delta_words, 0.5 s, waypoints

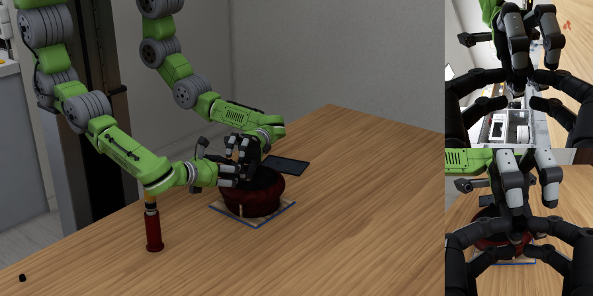R -8 695 1314, 66 32 68, 72 -1 -69, 12, tips 19 -13 131, 18 15 131, -18 12 130, -18 -12 130. L 1 674 1297, -45 0 -89, -1 100 0, 26, tips 18 21 130, 18 -21 131, -18 -20 130, -18 21 130. Base. Camera 883, -2 43 90, 100 4 0

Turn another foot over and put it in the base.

R left 13 down 22 away 33 tipnear 19 tipleft 19 close 4t500501500i500498499m500500500r500500500 L right 96 away 98 tipaway 29 tipright 15 open 1t500500501i500500500m500500500r500500500 B500500500
